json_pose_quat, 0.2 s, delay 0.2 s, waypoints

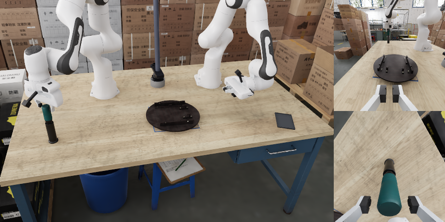R 475 -652 204, 1 -1 -100, -66 -75 0, 62. L 430 289 169, 3 -99 -10, -100 -3 0, 10. Camera 1710 -426 961, -80 23 -56, 26 97 4
{"right": {"position": [0.475, -0.652, 0.204], "rotation": [0.003, 0.935, -0.355, 0.006], "gripper": 0.062}, "left": {"position": [0.430, 0.289, 0.169], "rotation": [0.468, 0.531, -0.515, 0.483], "gripper": 0.010}}

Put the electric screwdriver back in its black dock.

{"right": {"position": [0.474, -0.651, 0.263], "rotation": [0.002, 0.936, -0.353, 0.009]}, "left": {"position": [0.430, 0.289, 0.170], "rotation": [0.463, 0.529, -0.520, 0.485]}}
